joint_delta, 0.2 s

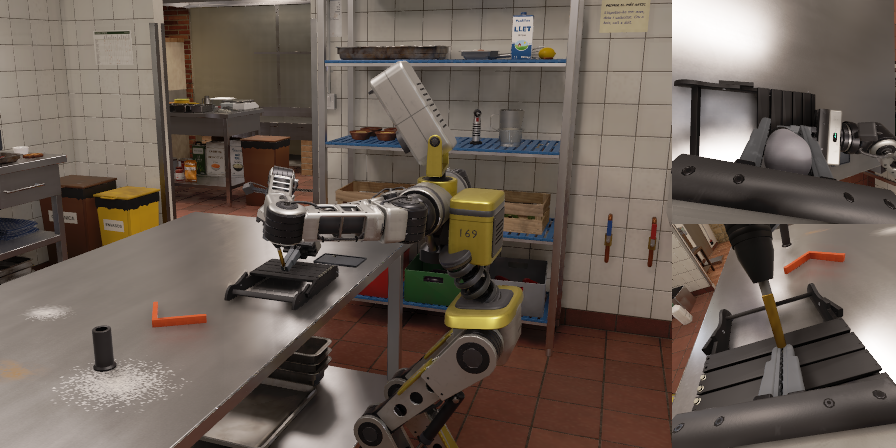R joints 66 34 -80 92 -63 39 -55, 470 41 55, 4 88 -47, 100 -5 0, 2. L joints 96 50 -84 113 -94 64 -118, 483 101 172, 41 -42 -81, -16 -91 39, 34. Torso joints 278. Base. Camera -442 1716 653, 40 -89 -24, -91 -41 -1

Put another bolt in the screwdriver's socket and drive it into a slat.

R500498498497500502500498 L500500501499502500497490 B500500500
